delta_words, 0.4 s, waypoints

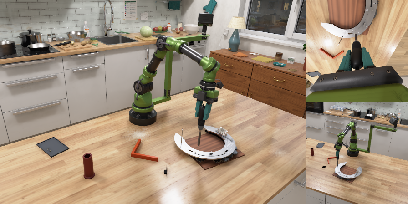R 229 509 974, -9 99 -12, 77 -1 -64, 31. Camera 747, 1 42 91, 100 -3 0

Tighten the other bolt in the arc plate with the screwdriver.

R left 13 down 23 near 1 ccw 1 close 31
